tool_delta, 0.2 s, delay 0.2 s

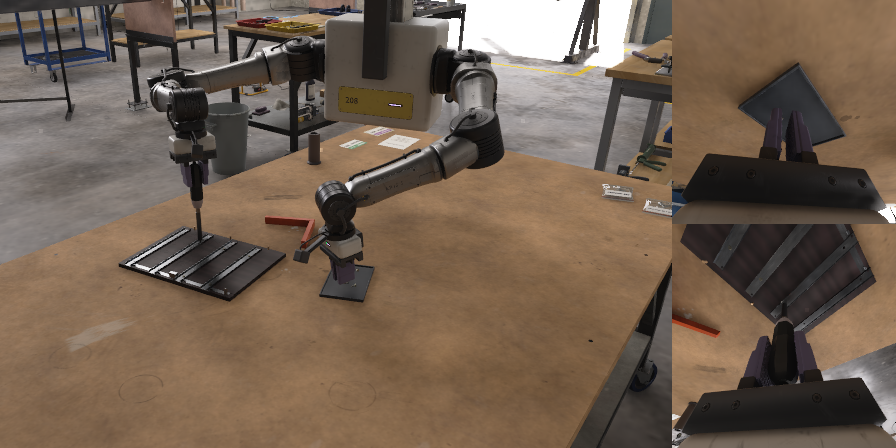R -318 527 1341, 2 100 -5, -87 -1 -49, 27. L 29 664 1146, 12 99 6, -49 0 87, 10. Base. Camera 705, 1 43 90, 100 -2 0

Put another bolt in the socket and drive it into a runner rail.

R500501503500500500473 L500500500500500500501 B500500500
